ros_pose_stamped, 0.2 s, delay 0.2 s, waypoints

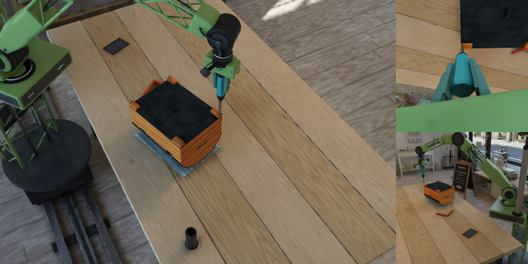R 1005 94 343, -1 0 -100, -100 10 1, 32. Base. Camera 1396 -870 1368, -28 57 -77, 90 44 -1
pose: {position: {x: 1.0050, y: 0.0939, z: 0.3432}, orientation: {x: 0.672, y: -0.741, z: -0.003, w: 0.001}}
gripper: {position: 0.0317}
base: {forward: 0.0000, left: 0.0000, turn_left: 0.000}

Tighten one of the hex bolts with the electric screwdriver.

pose: {position: {x: 1.0063, y: 0.0934, z: 0.3422}, orientation: {x: 0.671, y: -0.742, z: -0.001, w: -0.001}}
gripper: {position: 0.0001}
base: {forward: 0.0003, left: -0.0003, turn_left: 0.000}
